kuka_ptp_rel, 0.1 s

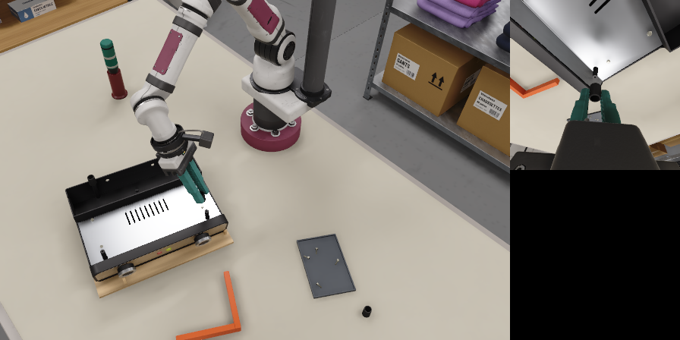R joints -10 29 104 5 66 38, 348 145 141, -17 30 -94, -87 -50 0, 15. Camera 692 695 970, -44 -48 -76, -75 66 1

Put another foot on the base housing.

PTP_REL {A1 0.02, A2 0.29, A3 0.04, A4 0.21, A5 -0.37, A6 -0.06}
GRIP(9.8)
